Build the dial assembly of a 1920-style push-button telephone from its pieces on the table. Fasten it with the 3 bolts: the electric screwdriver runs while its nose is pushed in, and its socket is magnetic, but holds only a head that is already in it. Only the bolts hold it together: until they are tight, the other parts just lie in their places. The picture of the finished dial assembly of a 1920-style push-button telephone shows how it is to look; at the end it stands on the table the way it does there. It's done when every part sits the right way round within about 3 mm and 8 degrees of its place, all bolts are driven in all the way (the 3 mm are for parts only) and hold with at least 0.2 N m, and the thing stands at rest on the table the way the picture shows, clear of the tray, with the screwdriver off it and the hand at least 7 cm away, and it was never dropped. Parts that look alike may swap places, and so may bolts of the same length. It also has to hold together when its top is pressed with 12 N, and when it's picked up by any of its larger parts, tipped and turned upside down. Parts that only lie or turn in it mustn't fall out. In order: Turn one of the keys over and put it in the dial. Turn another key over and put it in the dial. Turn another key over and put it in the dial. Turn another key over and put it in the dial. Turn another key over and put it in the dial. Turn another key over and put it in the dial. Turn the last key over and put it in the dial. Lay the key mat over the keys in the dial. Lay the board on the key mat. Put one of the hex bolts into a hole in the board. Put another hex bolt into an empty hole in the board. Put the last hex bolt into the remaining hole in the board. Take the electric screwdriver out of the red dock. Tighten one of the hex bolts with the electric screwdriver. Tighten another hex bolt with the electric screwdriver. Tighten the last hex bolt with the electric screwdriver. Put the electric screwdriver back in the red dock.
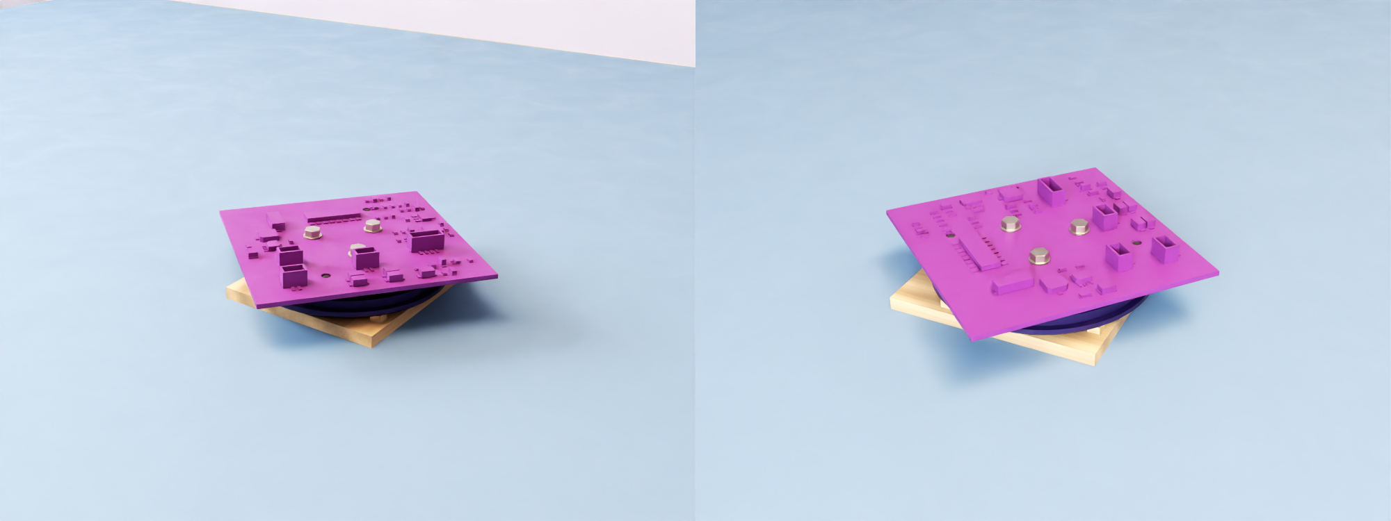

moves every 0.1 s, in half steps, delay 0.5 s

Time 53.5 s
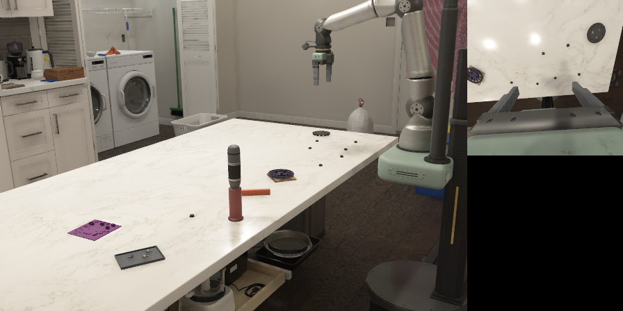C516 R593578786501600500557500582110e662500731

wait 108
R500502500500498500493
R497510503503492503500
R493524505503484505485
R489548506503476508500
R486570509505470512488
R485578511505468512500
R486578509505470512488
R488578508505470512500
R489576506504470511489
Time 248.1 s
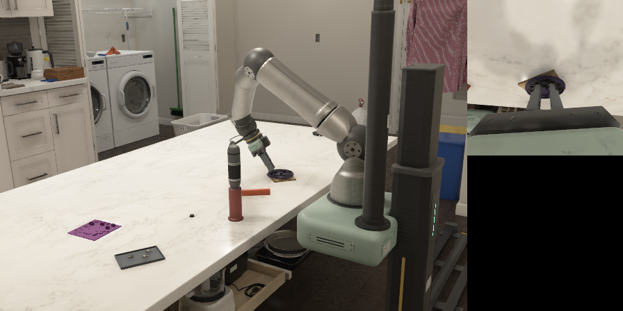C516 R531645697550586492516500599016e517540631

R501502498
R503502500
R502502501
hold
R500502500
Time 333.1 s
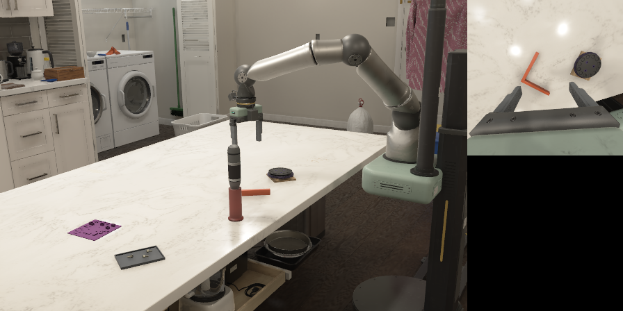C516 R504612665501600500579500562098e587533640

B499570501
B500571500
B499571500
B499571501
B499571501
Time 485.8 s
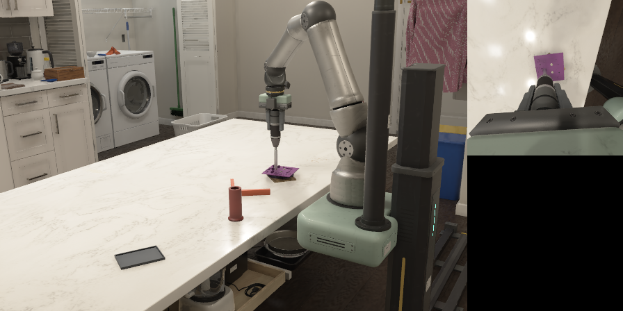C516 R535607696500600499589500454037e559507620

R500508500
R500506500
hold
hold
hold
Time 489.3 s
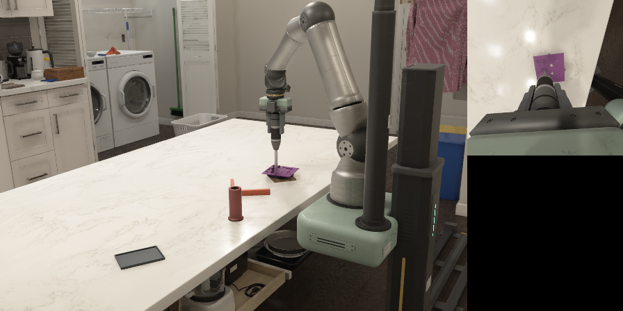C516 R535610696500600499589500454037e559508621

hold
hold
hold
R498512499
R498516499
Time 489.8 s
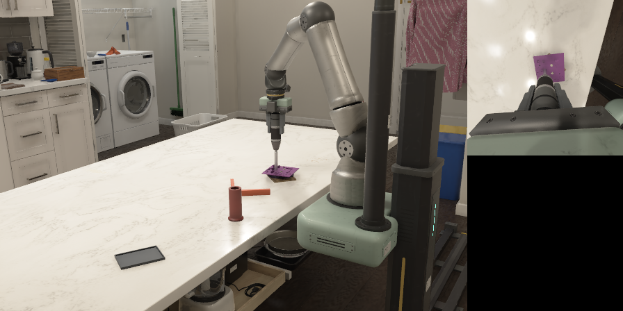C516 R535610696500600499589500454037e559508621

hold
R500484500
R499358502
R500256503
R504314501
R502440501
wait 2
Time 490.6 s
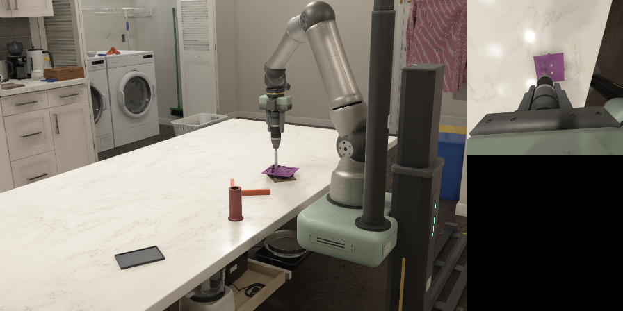C516 R534598696501600497589498454037e561506617

hold
hold
hold
hold
hold
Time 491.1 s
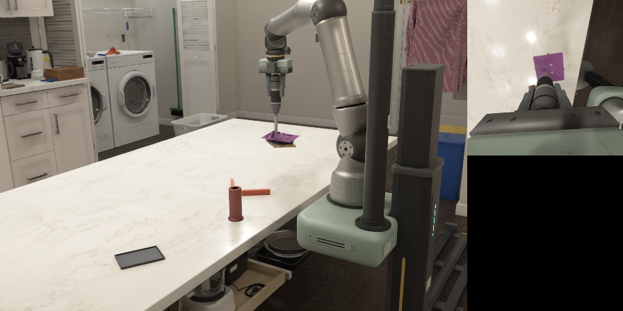C516 R535575696500600499589500453037e565504612

R500498500
R500508500
R500522500
R498534499
R498542499
R500544497
R501544498
R502542501
R502542501
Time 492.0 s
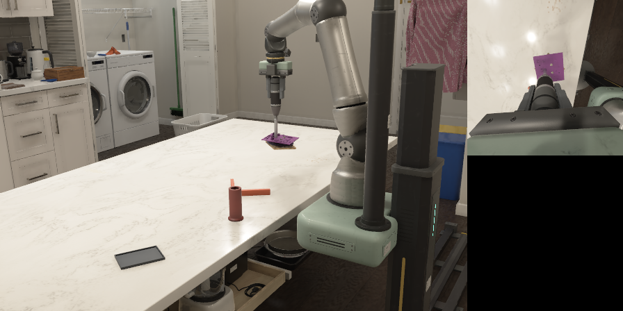C516 R535579696500600499589500453037e565504613

R501542498
R501540498
R502538501
R500534503
R500524500
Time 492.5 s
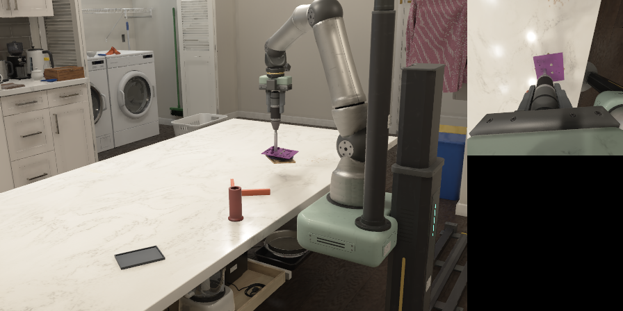C516 R535593696500600499589500454037e562505616

R500516500
R500514500
R500512497
R501510496
R501508498
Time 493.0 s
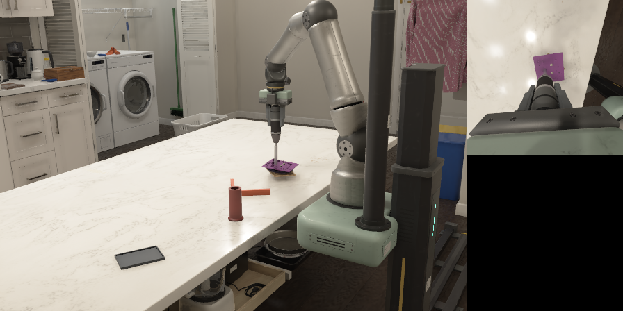C516 R535605696500600499589500454037e560507620

R501510498
R500512497
R500510497
R501510498
R501512498
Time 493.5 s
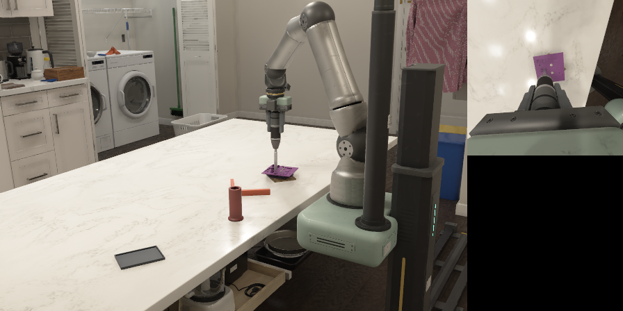C516 R535609696500600499589500454037e559508621

R501514498
hold
R501480498
R497354500
R496254499
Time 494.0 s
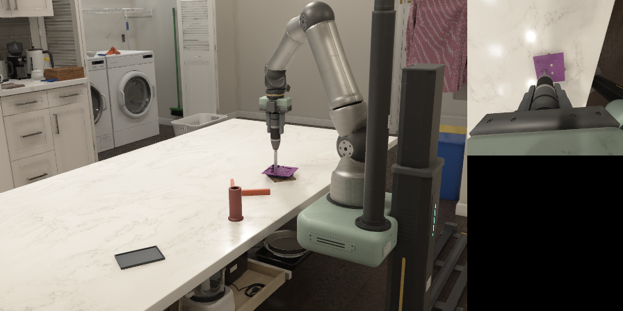C516 R535610696500600500589500454037e558508621

R498314499
R499440502
hold
hold
R501492498
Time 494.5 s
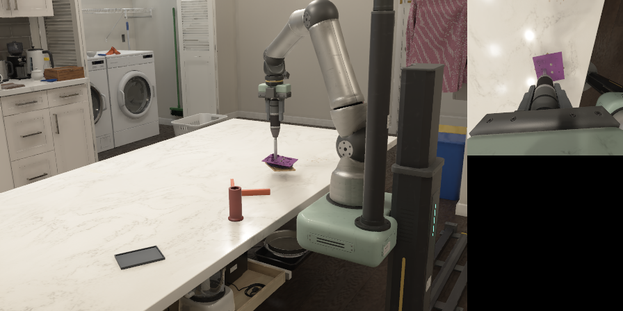C516 R534582696501600498588498453037e563505614

R500494500
hold
hold
hold
R501498498
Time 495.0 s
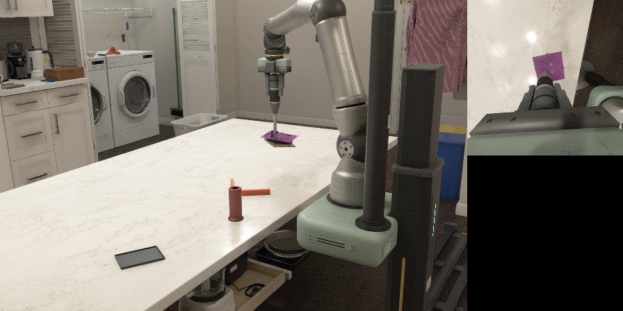C516 R534575696500600499589500453037e565504613

R501510498
R501522498
R500536500
R500544503
R502546501
R500542500
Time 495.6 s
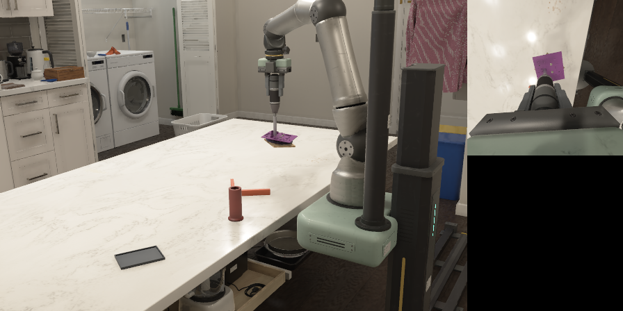C516 R534576696500600499589500453037e565504613

R500542497
R500544497
R500544497
R498542499
R498538499
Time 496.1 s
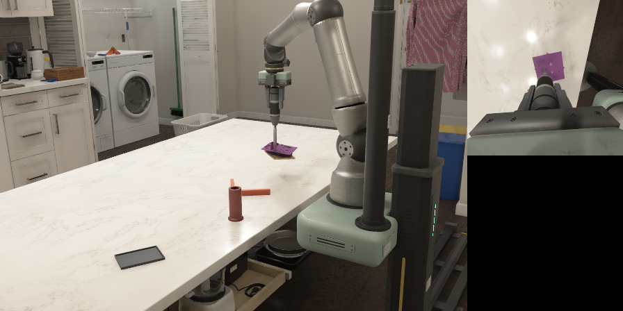C516 R534589696500600499589500453037e563505615

R500532500
R501524498
R501518498
R500514500
R501512498
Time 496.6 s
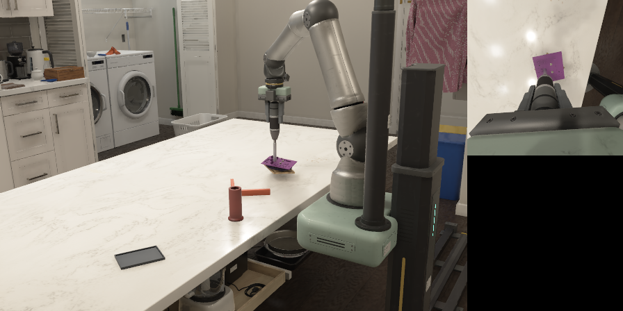C516 R534602696500600499589500453037e560507618

R500512500
R501514498
R501516498
R501516498
hold
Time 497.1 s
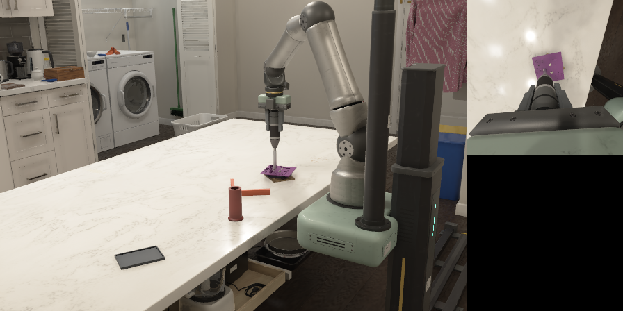C516 R534608696500600499589500453037e558508621

R504514498
R501514498
R501518498
hold
R500474497
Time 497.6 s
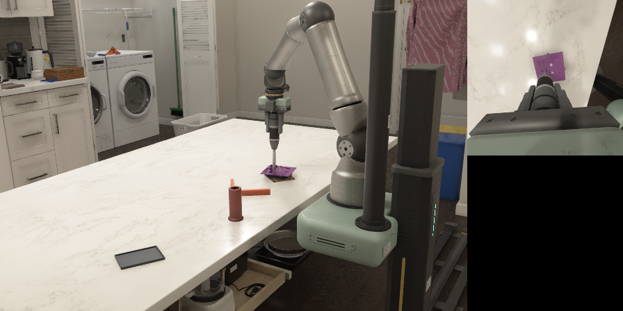C516 R534610696500600500589500455037e558508621

R498340499
R501250498
R505328494
R500450500
hold
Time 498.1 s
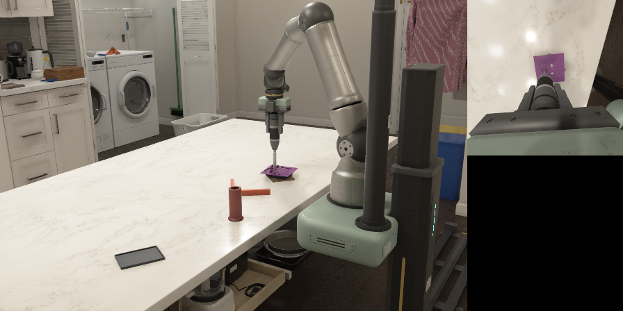C516 R534608696500600499589499454037e558508620

hold
hold
hold
hold
hold
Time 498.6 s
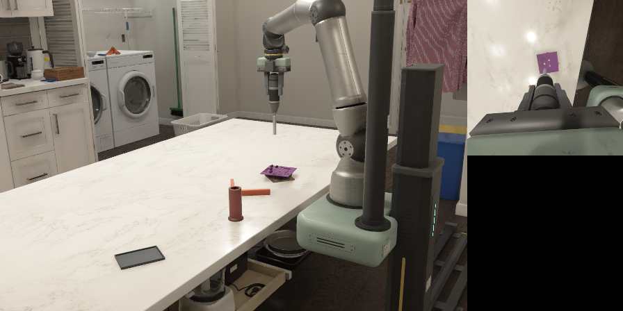C516 R534574696500600499589499454037e565504613

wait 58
R501498498
R495500482
R487500460
R477498435
R471496418
R467496407
R467498407
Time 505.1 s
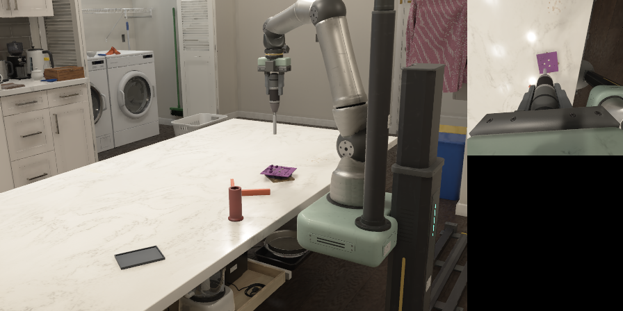C516 R533574694500600499588499453037e565503612

R466500406
R466500406
R466498406
R467498407
R470500407
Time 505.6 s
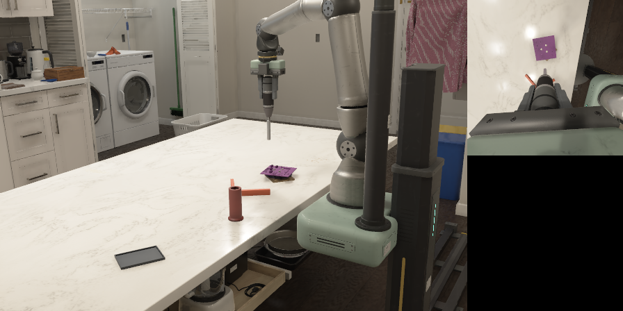C516 R525574672500600499589500453037e574500599

R470500407
R469500409
R467502407
R467504407
R467502407
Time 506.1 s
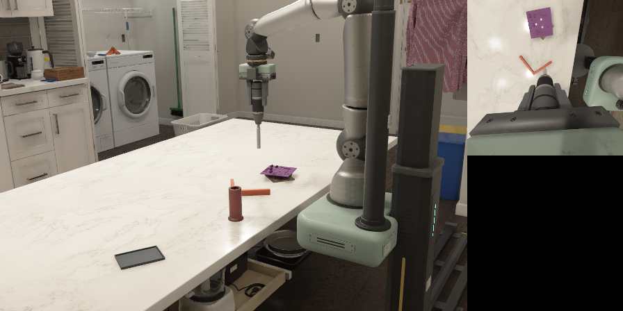C516 R515575646500600499588500453037e582499590

R467504407
R466506406
R467512413
R474516424
R481522449
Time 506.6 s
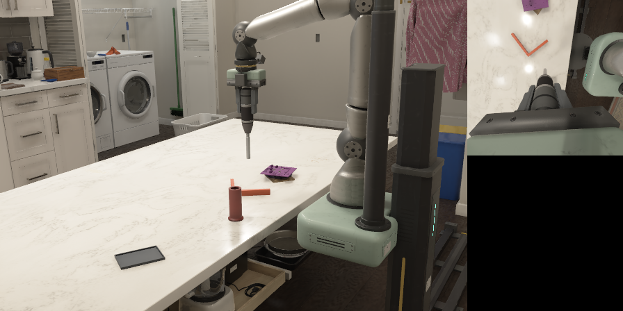C516 R505576621500600499588500453037e586499586

R490526475
R497518492
hold
hold
R499496502
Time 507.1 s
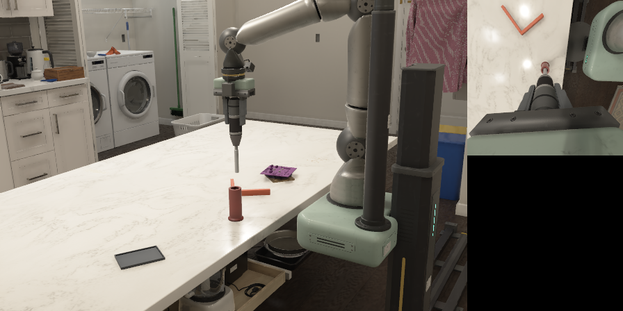C516 R497581599500600499588500453037e583499586

hold
hold
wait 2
R500498500
hold
R500500500
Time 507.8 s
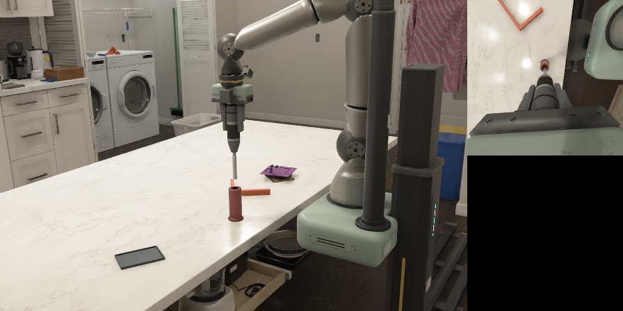C516 R496583598500600499589500453037e581499586

R502514501
R500528503
R502538501
R500546500
R498548499
R499550502
R500548503
R500542503
R503536500
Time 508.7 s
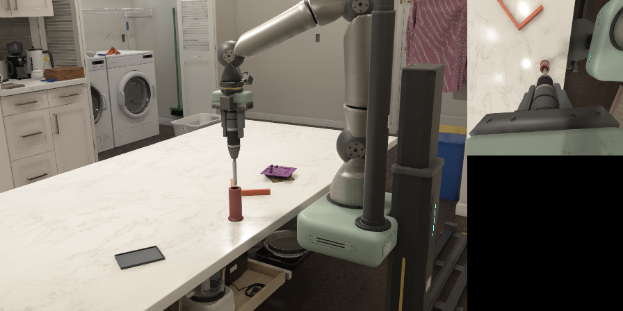C516 R496591598500600499589500453037e578499587

R501532498
R500526500
R499522502
R500516500
R500512500
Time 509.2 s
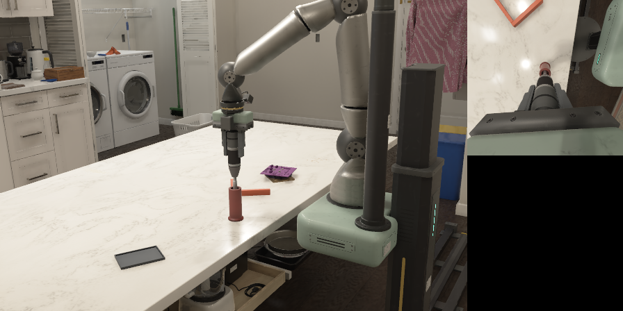C516 R496605599500600499589499453037e572499589

R500510500
R500508500
R500504500
R500502500
R500502500
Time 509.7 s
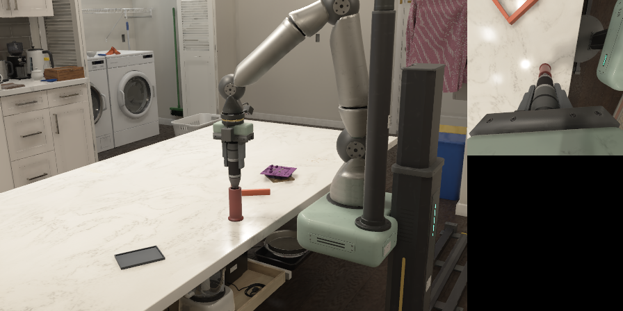C516 R496612599500600499589499453037e568500591

R500502500
hold
hold
hold
hold
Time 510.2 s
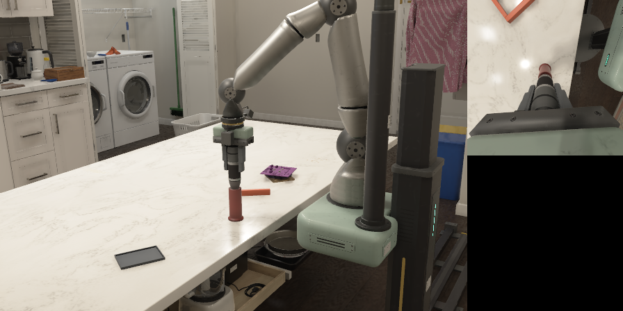C516 R496614598500600499589499453037e567500591

hold
R502504501500500500521
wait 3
R500498500
R500484500
R500468500
R500450500
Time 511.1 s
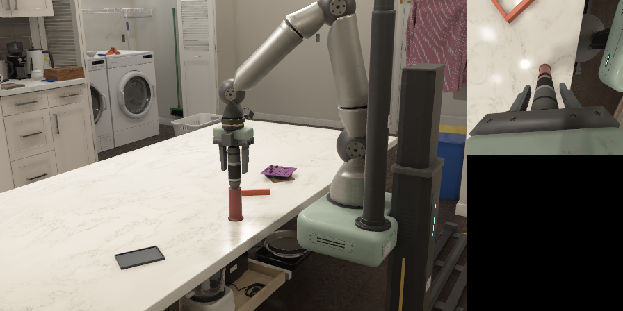C516 R496614599500600499589499453058e566500591

R500438500
R500432500
R499432502
R500438503
R502446501
R500458500
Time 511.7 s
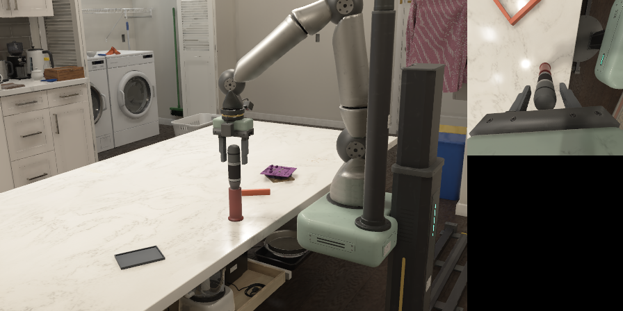C516 R496604599500600499589500453058e573499589

R500472500
R499486502
R500496500
hold
hold
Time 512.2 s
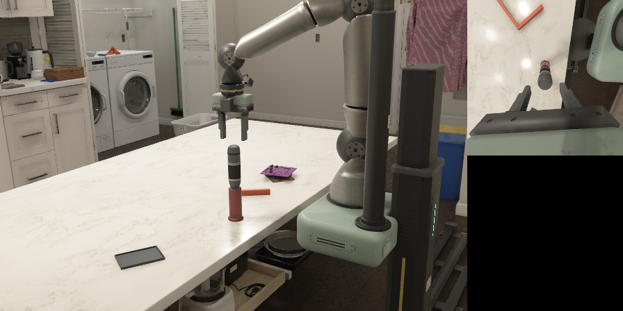C516 R496588599500600499589500453058e580499587

hold
hold
hold
hold
hold
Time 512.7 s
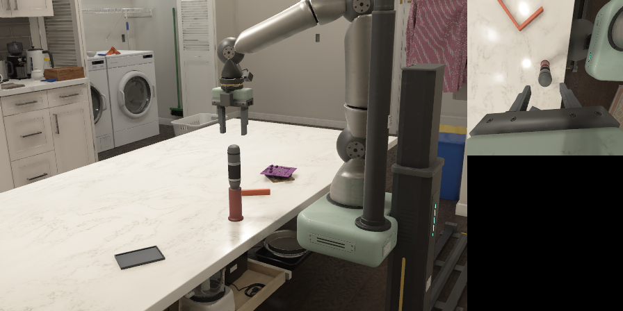C516 R496586599500600499589499453058e581499587

hold
hold
hold
hold
hold
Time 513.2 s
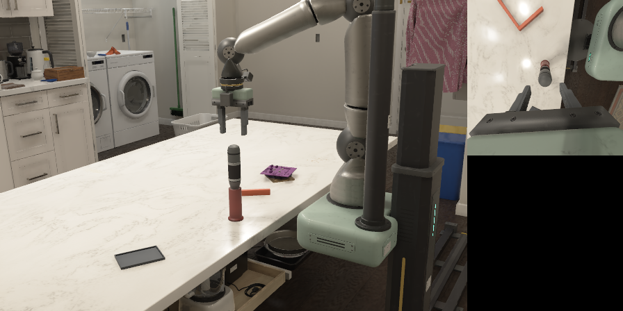C516 R496586599500600499589499453058e581499587

done
